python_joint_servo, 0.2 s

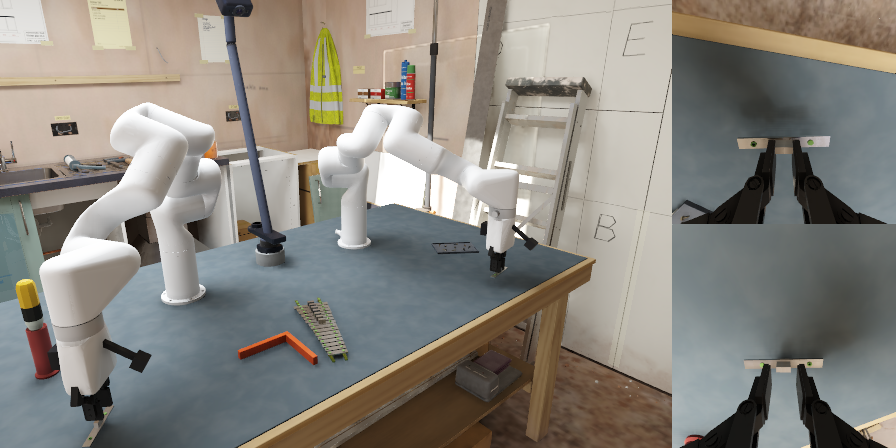R joints 6 35 -46 113 34 47 67, 486 -642 56, 0 1 -100, 81 -59 0, 27. L joints 42 52 -67 106 56 62 -38, 594 447 61, 1 -1 -100, 15 -99 1, 17. Camera 1304 -710 613, -75 58 -31, 61 79 -2
right.servo_j([0.108, 0.604, -0.809, 1.968, 0.598, 0.827, 1.164])
right.gripper.move(0.027)
left.servo_j([0.739, 0.916, -1.165, 1.852, 0.981, 1.079, -0.670])
left.gripper.move(0.017)

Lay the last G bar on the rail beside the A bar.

left.servo_j([0.832, 0.863, -1.209, 1.904, 0.935, 1.086, -0.647])
left.gripper.move(0.009)
